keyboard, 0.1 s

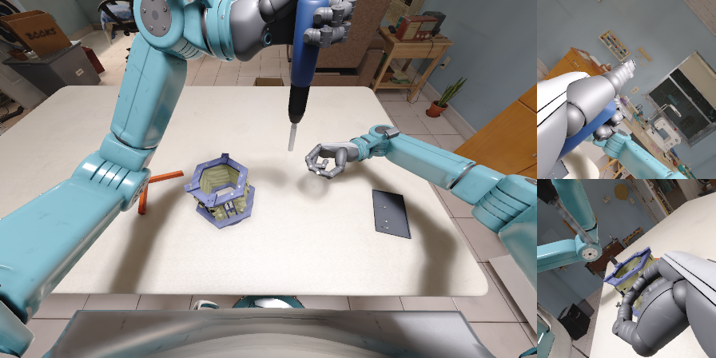R 120 361 260, -52 16 -84, -85 -2 52, 0, tips 18 41 105, 19 53 107, 7 45 63. L 80 63 219, 63 -2 -77, -77 -1 -63, 0, tips 66 -95 80, 22 -46 80, 5 -40 76. Base. Head 0 55. Camera 524, 0 82 57, 100 0 0

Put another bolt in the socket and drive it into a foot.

R> a11 w1 k2 e6 j2
